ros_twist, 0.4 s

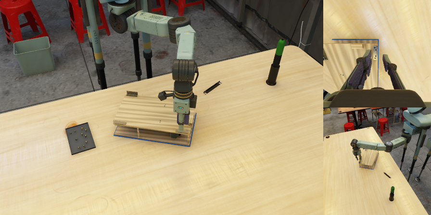R 876 39 876, 0 0 -100, 85 -53 0, 30. Base. Camera 1618 -281 1713, -70 23 -68, 34 94 -3

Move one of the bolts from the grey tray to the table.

twist: {linear: {x: -0.004, y: -0.001, z: 0.027}, angular: {x: 0.00, y: 0.00, z: 0.00}}
gripper: {position: 0.030}
cmd_vel: {linear: {x: 0.000, y: 0.000}, angular: {z: 0.000}}
